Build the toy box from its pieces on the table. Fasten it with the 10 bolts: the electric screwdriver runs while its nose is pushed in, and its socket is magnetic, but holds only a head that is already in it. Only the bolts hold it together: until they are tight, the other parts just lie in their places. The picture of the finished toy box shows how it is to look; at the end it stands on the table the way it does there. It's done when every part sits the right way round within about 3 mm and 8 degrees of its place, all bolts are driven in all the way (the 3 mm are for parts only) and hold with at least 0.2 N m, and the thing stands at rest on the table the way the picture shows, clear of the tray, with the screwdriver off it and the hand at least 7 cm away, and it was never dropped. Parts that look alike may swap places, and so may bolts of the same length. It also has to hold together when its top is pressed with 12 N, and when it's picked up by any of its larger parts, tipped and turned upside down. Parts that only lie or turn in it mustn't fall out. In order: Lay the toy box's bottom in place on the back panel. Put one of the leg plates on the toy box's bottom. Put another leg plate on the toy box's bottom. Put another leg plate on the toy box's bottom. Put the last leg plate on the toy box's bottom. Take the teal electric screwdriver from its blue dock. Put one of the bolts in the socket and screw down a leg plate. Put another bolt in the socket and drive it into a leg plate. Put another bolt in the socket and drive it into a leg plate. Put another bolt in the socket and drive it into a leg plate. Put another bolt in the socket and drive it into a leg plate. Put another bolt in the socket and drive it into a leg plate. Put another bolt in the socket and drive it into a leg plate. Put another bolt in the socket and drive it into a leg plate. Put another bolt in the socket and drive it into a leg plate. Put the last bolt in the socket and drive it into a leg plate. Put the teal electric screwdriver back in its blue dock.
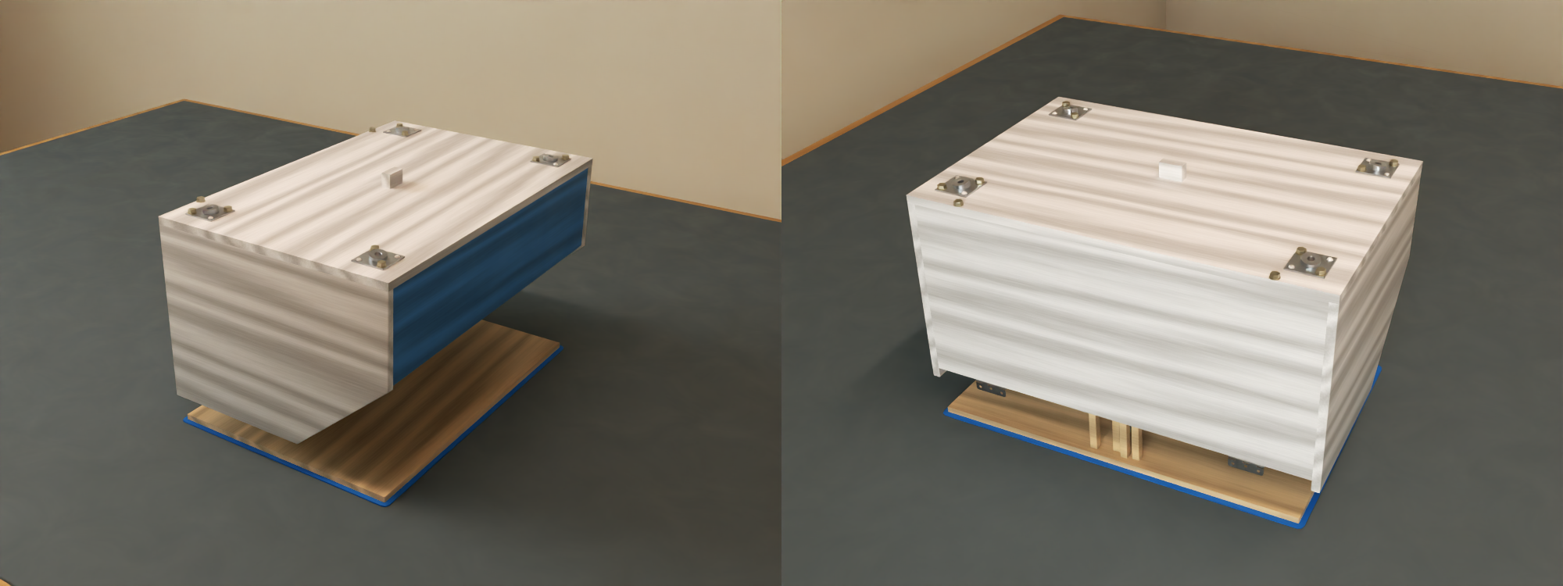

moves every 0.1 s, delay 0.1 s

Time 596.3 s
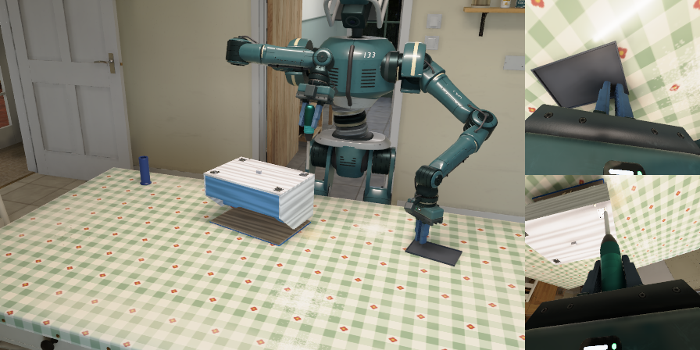C520 R536591618475590464582500443034e482539669 L624676582500600500455500589010e679594628

L500500497500489500500
L500500498500491500500
L500500499500494500500
L500500500
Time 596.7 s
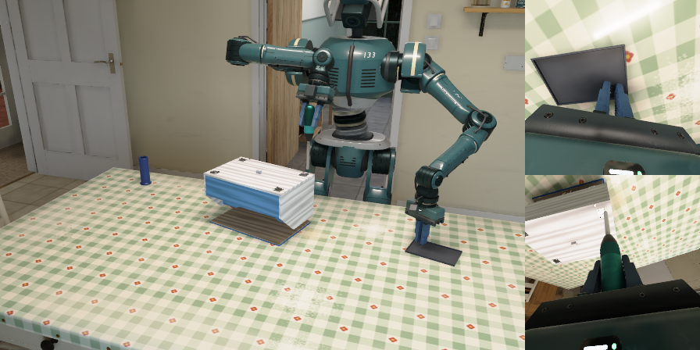C520 R536591618475590464582500443034e482539669 L624676581501600500442500581010e678594627

hold
hold
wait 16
L500501500
L500502500
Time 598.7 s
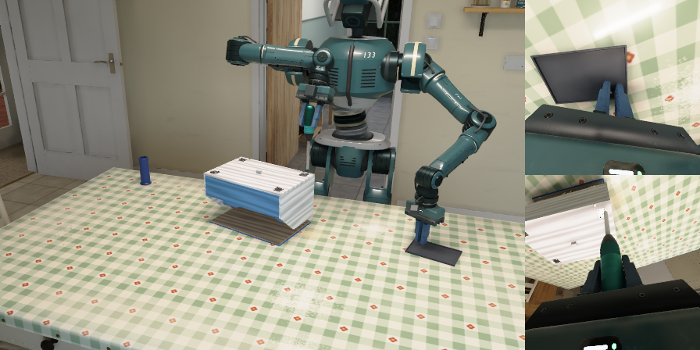C520 R536591618475590464582500443034e482539669 L624676581501600500441500581010e678594628

L500504500
L501506501
L501506501
L500504500
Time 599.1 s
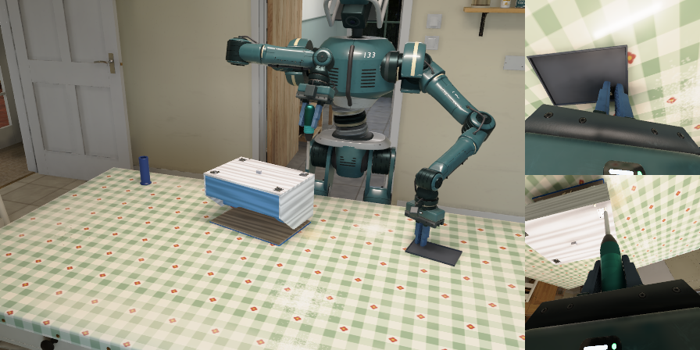C520 R536591618475590464582500443034e482539669 L624678581501600500441500581010e678595628

L499502500
hold
L500501500500500500497
hold
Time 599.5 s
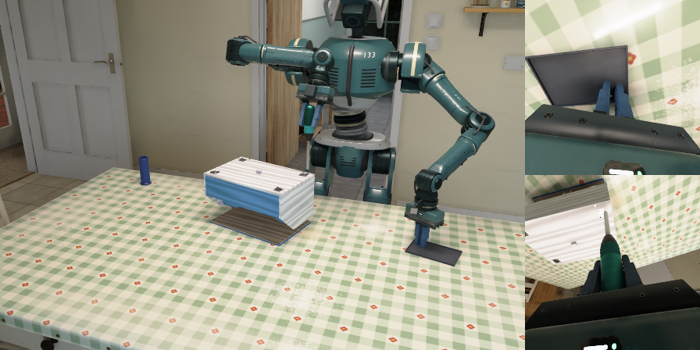C520 R536591618475590464582500443034e482539669 L624679581500600500441500581005e677595628

L501501500500500500497
R500499500
hold
hold
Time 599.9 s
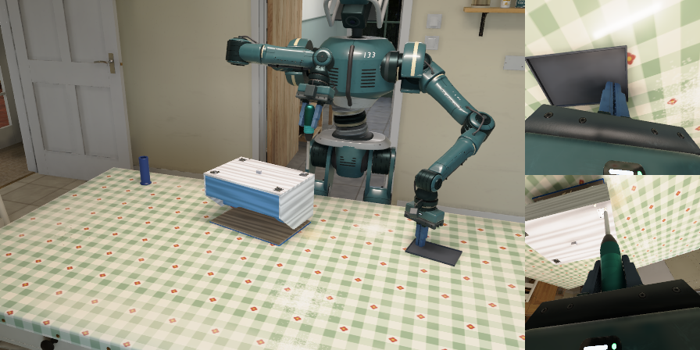C520 R536591618475590464582500443034e482539669 L624679581500600500441500581002e677595628

hold
L501501500500500500507
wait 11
R500498500 L501499500
R500496500 L501496500
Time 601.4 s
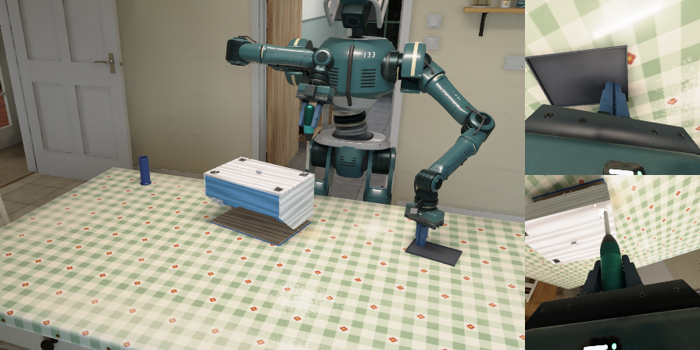C520 R536591618475590464582500443034e482539669 L624679581500600500441500581002e678595628

R503492499 L500490500
R508490498 L499483500501499500500
R516489496500501500500 L495478503503496502500
R525489494 L491475506507492504500
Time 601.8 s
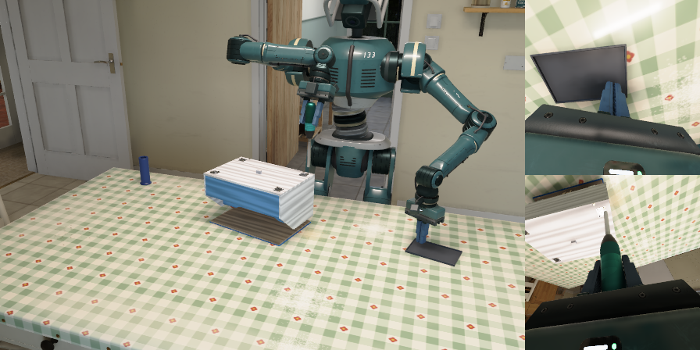C520 R538587617475590464582500442034e485537667 L624673581500600501440499580002e679593627

R533489492500502500500 L485476510511486505500
R538490489 L477478514516481507500
R539492488499501500500 L472480516520477508500
R539494489499502500500 L470481517523475507500
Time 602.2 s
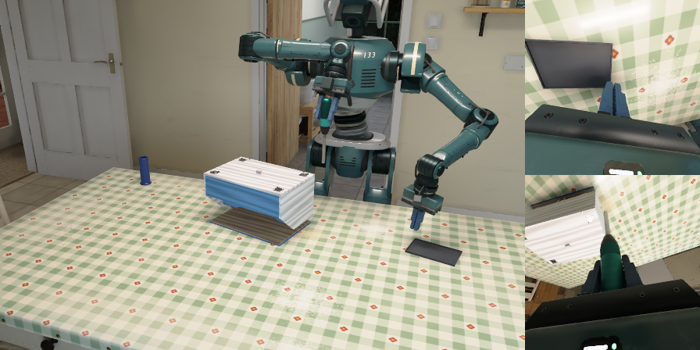C520 R553583613474590464580500440034e499534658 L616663586489598518424480562002e677592626

R536496490 L469481519525475506500
R531498491500501500500 L468480520527476504500
R525501493 L469480519528477502500
R520504495500501500500 L469480518529478500500
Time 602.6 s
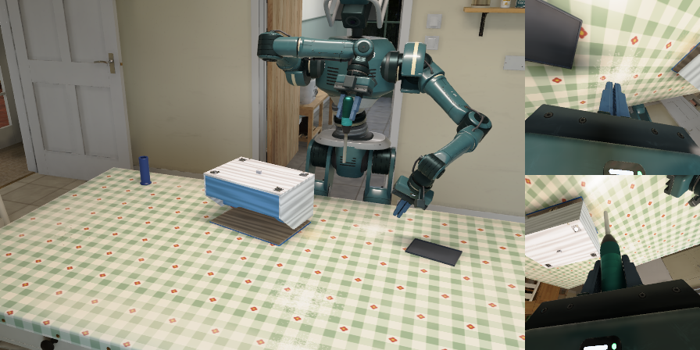C520 R567582609473590465579500438034e512533652 L603655594470584546411458519002e670596624

R514504496 L470480518530479499500
R509503497 L470480517531481498500
R505501499 L471480516532483496500
L471479516532486495500
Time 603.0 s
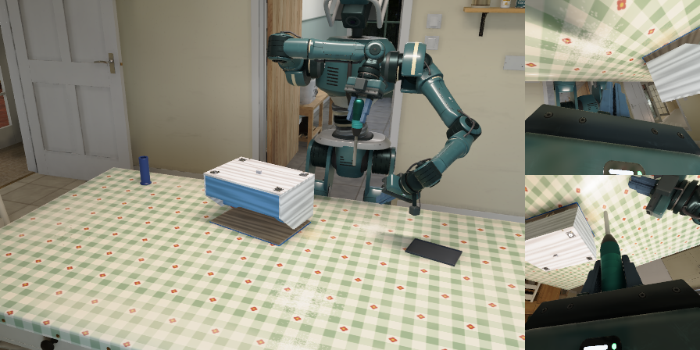C520 R573584607472590465578500438034e517534651 L590647601454558567412462472002e661599623

L473478515530488494500
L476477513528491494500
L481478511524494495500
L485479509519496496500
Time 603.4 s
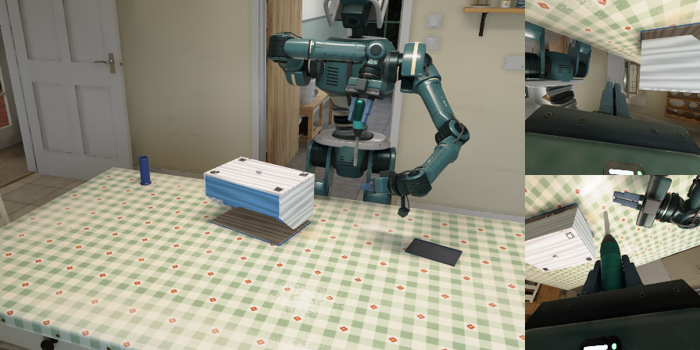C520 R573584608472590465578500438034e517534651 L580637608446530579416488447002e653602623

L489483506513497497500
L493488503508498499500
L496493502505499500500
L498497501
